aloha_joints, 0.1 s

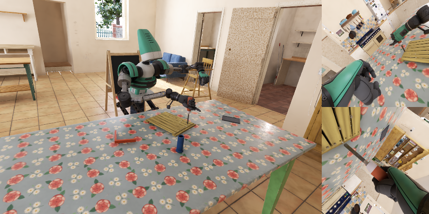R joints 65 38 -56 102 8 -43 -40, 708 -116 943, 93 -34 -13, 31 93 -21, 0, tips 33 78 94, 29 110 121, 6 34 70, -9 30 66, -21 28 65. L joints 82 76 -52 113 91 -56 1, 552 240 1008, 22 -14 -97, -79 55 -26, 3, tips 18 -34 107, 18 -60 108, 6 -43 74, -10 -40 66, -21 -39 59. Torso joints 169. Base. Camera 1310 -1151 1424, -61 69 -38, 73 68 6
[1.432, 1.325, -0.904, 1.981, 1.591, -0.985, 0.025, 0.03, 0.018, -0.034, 0.107, 0.018, -0.060, 0.108, 0.006, -0.043, 0.074, -0.010, -0.040, 0.066, -0.021, -0.039, 0.059, 1.140, 0.669, -0.984, 1.787, 0.143, -0.757, -0.704, 0.00, 0.033, 0.078, 0.094, 0.029, 0.110, 0.121, 0.006, 0.034, 0.070, -0.009, 0.030, 0.066, -0.021, 0.028, 0.065, 0.169, 0.000, 0.000, 0.000]

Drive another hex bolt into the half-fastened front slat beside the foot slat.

[1.431, 1.326, -0.904, 1.982, 1.591, -0.984, 0.025, 0.03, 0.018, -0.034, 0.107, 0.018, -0.060, 0.107, 0.006, -0.044, 0.074, -0.010, -0.040, 0.066, -0.021, -0.039, 0.059, 1.141, 0.669, -0.984, 1.786, 0.149, -0.758, -0.704, 0.00, 0.033, 0.078, 0.094, 0.028, 0.110, 0.122, 0.005, 0.046, 0.058, -0.011, 0.043, 0.052, -0.022, 0.041, 0.045, 0.170, 0.000, 0.000, 0.000]
